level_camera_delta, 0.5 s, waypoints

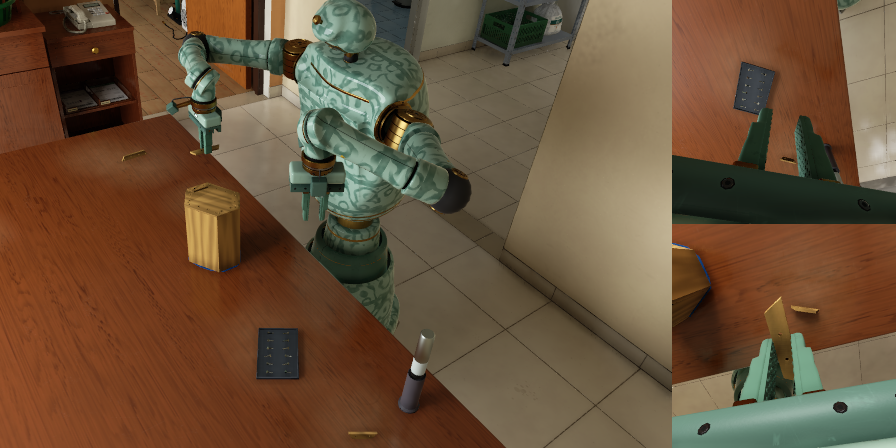R -286 918 1468, 0 100 0, -56 0 83, 16. L 23 791 1030, 0 100 0, 99 0 13, 24. Base. Camera 1133, 6 62 78, 100 -9 0

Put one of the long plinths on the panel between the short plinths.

R541464400500569500493 B500500500
